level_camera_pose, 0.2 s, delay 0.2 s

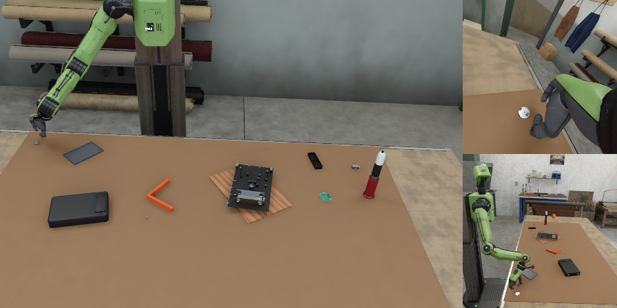R -829 1150 1628, -10 100 -1, -71 -6 70, 18, tips 17 24 107, 17 70 108, 7 43 74, -10 41 65. Base. Camera 1953, 3 60 80, 100 -4 0
R293787657490600499429494570018t500500500i500500500m500500500r500500500 B500500500

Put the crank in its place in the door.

R289794653493600495430498571018t500500501
